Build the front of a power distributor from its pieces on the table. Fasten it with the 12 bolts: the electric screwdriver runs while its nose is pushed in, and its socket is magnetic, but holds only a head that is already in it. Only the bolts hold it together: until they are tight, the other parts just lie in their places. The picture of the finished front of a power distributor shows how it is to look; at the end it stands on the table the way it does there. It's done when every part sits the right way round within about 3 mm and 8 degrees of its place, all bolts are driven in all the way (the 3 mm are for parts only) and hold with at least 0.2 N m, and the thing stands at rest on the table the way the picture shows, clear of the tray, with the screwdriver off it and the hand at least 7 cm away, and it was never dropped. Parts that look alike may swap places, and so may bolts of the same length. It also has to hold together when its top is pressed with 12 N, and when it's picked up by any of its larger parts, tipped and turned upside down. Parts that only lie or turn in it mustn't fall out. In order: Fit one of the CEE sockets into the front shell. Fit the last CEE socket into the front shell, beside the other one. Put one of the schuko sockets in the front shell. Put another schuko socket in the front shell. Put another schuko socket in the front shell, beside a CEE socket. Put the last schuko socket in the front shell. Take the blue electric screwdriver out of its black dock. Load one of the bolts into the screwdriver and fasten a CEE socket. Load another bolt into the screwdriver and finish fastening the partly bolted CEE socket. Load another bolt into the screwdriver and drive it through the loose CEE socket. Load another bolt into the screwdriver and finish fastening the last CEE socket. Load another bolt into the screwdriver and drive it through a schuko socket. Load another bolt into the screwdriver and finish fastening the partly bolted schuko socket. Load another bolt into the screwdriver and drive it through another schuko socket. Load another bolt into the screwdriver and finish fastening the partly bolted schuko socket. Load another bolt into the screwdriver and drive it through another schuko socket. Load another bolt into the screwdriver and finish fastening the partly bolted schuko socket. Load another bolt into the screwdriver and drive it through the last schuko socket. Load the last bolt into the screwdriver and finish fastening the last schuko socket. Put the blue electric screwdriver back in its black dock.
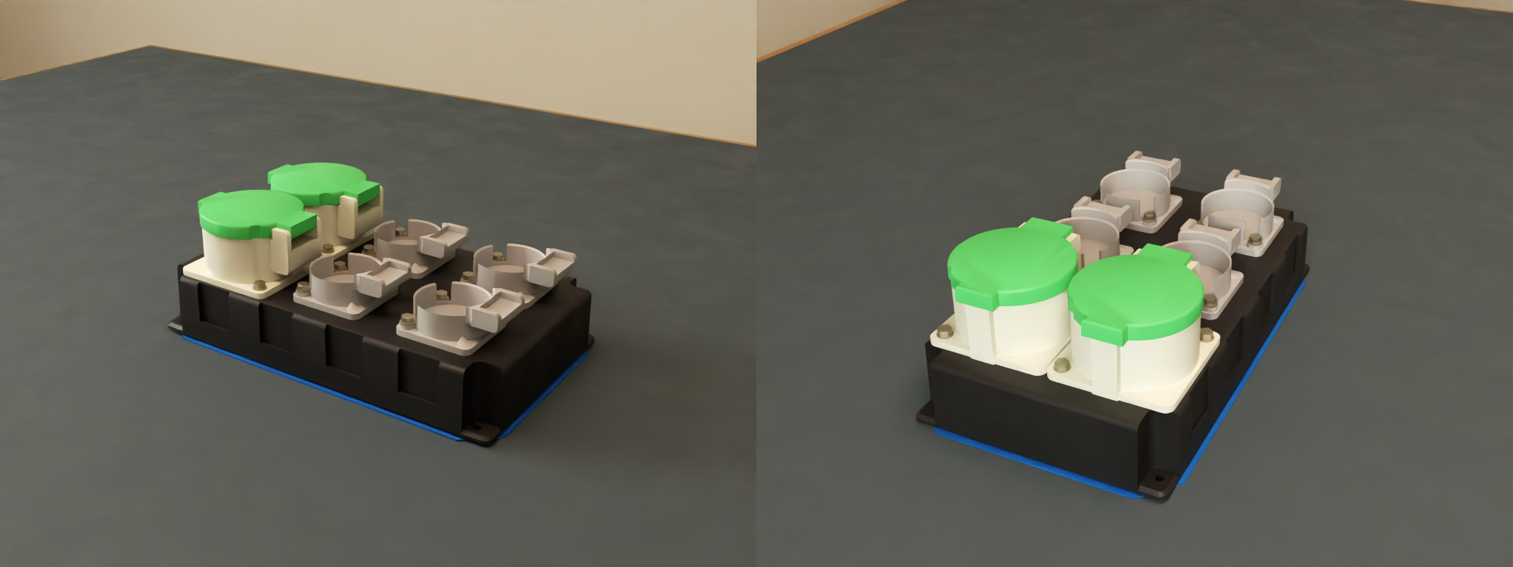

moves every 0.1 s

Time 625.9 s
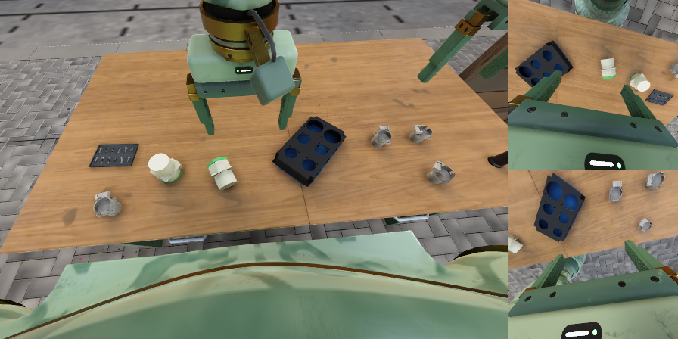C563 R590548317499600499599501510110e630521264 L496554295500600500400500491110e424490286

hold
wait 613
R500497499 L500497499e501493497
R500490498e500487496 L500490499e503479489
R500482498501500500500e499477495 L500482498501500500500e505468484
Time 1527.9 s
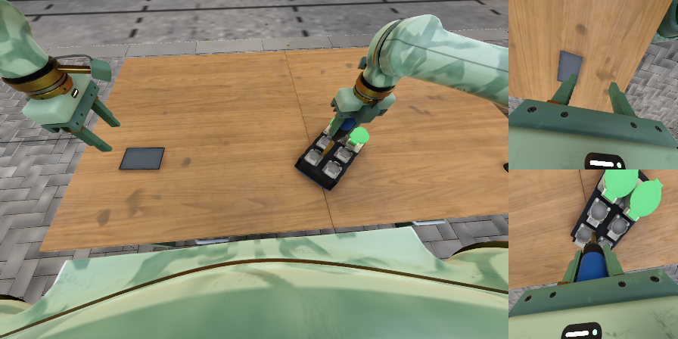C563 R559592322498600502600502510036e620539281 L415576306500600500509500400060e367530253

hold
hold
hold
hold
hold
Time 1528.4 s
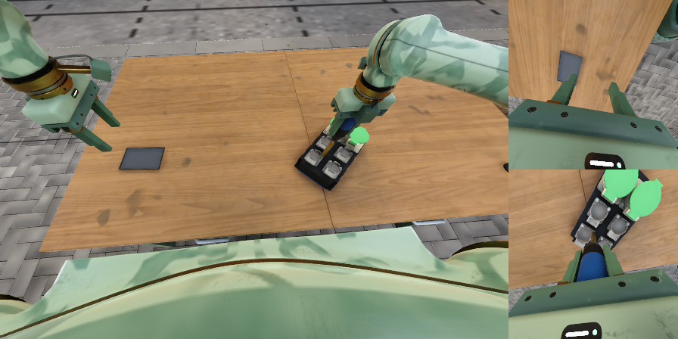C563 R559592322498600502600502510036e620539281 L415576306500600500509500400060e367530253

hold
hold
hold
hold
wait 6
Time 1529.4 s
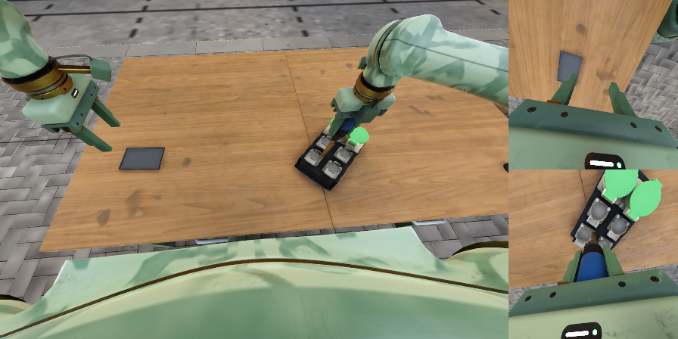C563 R559592322498600502600502510036e620538281 L415576306500600500509500400060e367530253

hold
hold
hold
hold
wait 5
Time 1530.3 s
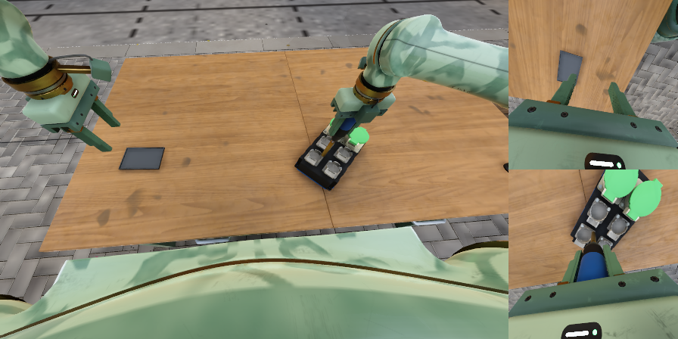C563 R559592322498600502600502510036e620539281 L415576306500600500509500400060e367530253

hold
hold
hold
hold
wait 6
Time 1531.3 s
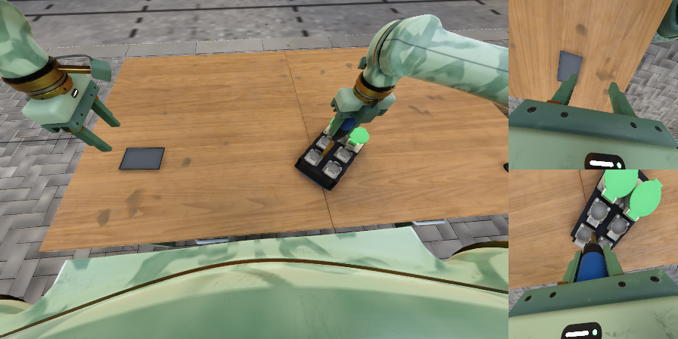C563 R559592322498600502600501510036e620538281 L415576306500600500509500400060e367530253

hold
hold
hold
hold
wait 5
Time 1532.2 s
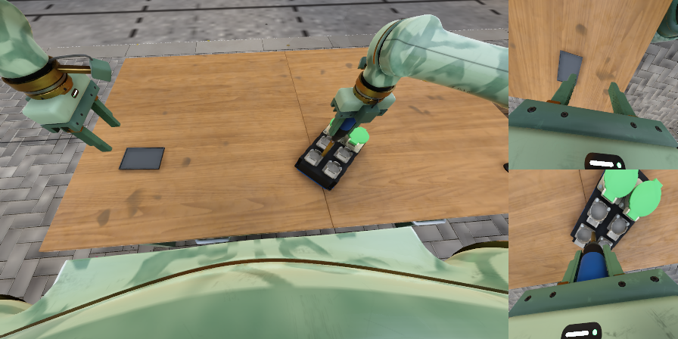C563 R559592322498600502600501510036e620538281 L415576306500600500509500400060e367530253

hold
hold
R501501499
R501504499
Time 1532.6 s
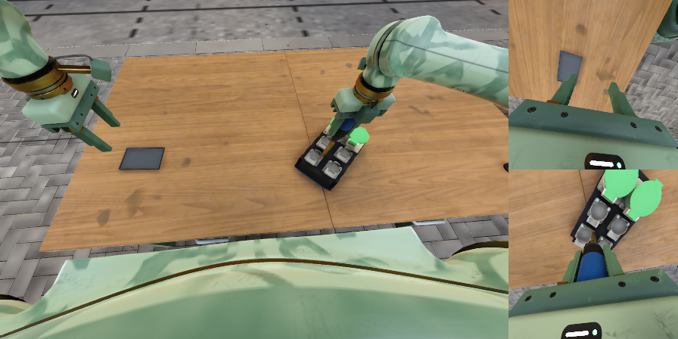C563 R559593322498600503599502510036e620539281 L415576306500600500509500400060e367530253

R501505499
R501506499
hold
hold
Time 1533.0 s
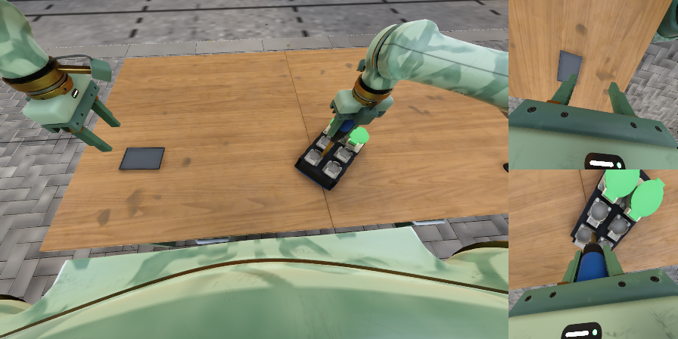C563 R559594322498600503599502510036e620539281 L415576306500600500509500400060e367530253

hold
hold
R501504500
R501505500
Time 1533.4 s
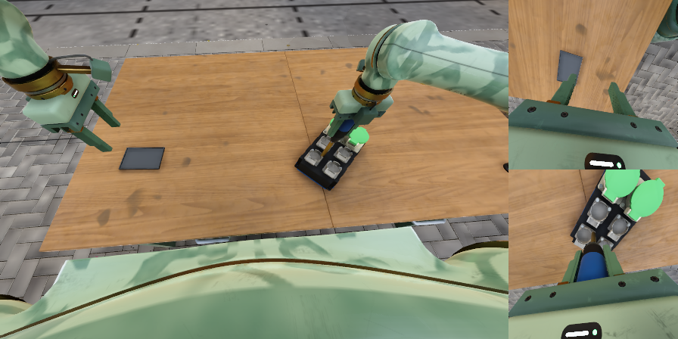C563 R559594322498600502599502510036e620539282 L415576306500600500509500400060e367530253

hold
hold
R502504499
hold
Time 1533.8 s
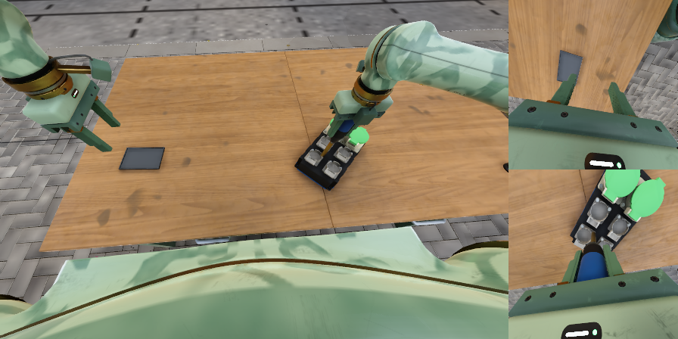C563 R559594322498600503599502510036e620539282 L415576306500600500509500400060e367530253

R501505499
hold
hold
hold
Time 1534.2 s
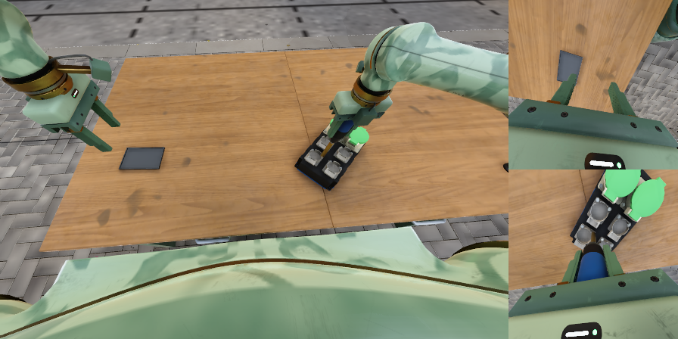C563 R559595322498600503599502510036e620540282 L415576306500600500509500400060e367530253

hold
R502505499
hold
hold
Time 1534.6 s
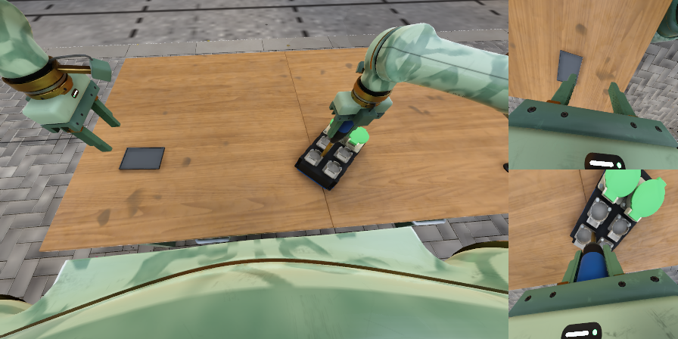C563 R559595322498600503599502510036e621540281 L415576306500600500509500400060e368530253

hold
R501505499
hold
hold
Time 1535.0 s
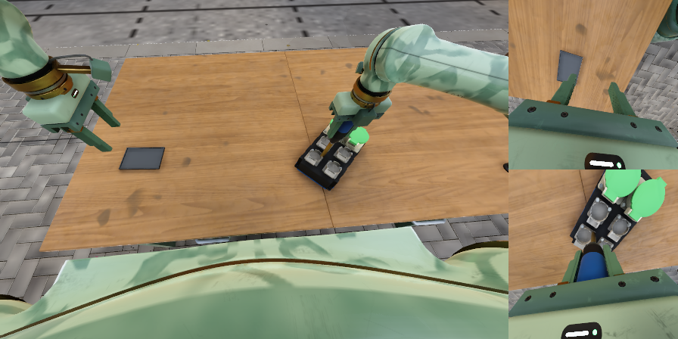C563 R559595322498600503599502510036e620540282 L415576306500600500509500400060e368530253

hold
hold
hold
R501505499
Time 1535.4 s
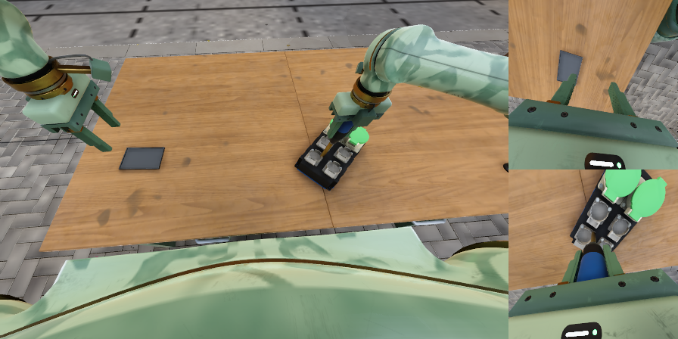C563 R559595322498600503599502510036e620540281 L415576306500600500509500400060e367530253

hold
hold
hold
hold
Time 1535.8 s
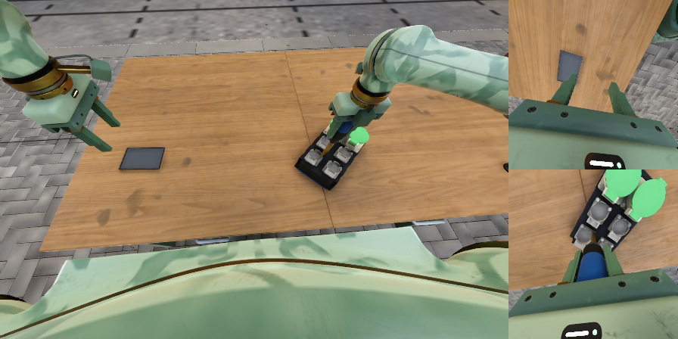C563 R559595322498600503599502510036e620540282 L415576306500600500509500400060e367530253

hold
hold
hold
hold
hold
hold
hold
hold
hold
hold
R502505499
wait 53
R501504499
R502499499
